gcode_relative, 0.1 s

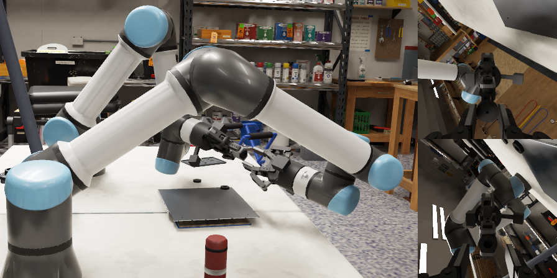R 556 -31 157, -63 76 17, -62 -36 -70, 44. L 515 17 169, 64 -75 -18, 46 55 -70, 26. Camera 232 -1391 485, 14 97 -19, 99 -13 4

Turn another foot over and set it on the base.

T1 G91 G1 X-3.1 Y4.3 Z0.5
T2 G91 G1 X0.0 Y-0.1 Z0.0 A0.0 B0.0 C0.0 S16.2
